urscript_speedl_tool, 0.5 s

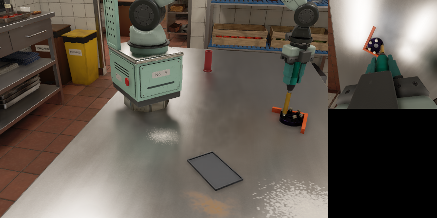R 454 383 965, 0 100 1, -97 0 -23, 33. Camera 1318, 0 46 89, 100 0 0

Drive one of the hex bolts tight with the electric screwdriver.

speedl(in_tool([0.004, 0.000, 0.000, -0.01, 0.00, 0.00]), a=5)
rq_move(193)
